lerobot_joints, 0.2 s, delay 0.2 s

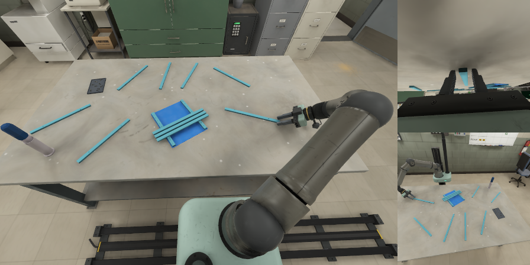R joints 51 59 8 74 37 75 45, 536 -303 16, 25 69 -67, -94 34 0, 34. Torso joints 430. Base. Camera 5 149 671, 57 -1 -82, -2 -100 0
{"j1.pos": 50.7, "j2.pos": 59.1, "j3.pos": 7.6, "j4.pos": 74.1, "j5.pos": 36.8, "j6.pos": 74.6, "j7.pos": 45.5, "grip.pos": 31, "t1.pos": 430.3, "forward.pos": 0.0, "left.pos": 0.0, "turn_left.pos": 0.0}

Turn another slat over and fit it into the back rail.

{"j1.pos": 50.7, "j2.pos": 59.2, "j3.pos": 7.6, "j4.pos": 74.1, "j5.pos": 36.8, "j6.pos": 74.6, "j7.pos": 45.4, "grip.pos": 0, "t1.pos": 430.3, "forward.pos": 0.0, "left.pos": 0.0, "turn_left.pos": 0.0}
